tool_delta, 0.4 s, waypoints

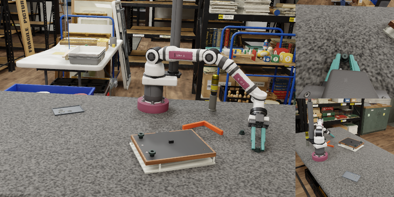R 471 593 1143, -17 64 -75, -97 0 22, 25. Camera 608, 1 33 94, 100 -4 0

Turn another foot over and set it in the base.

R509501491500499501495
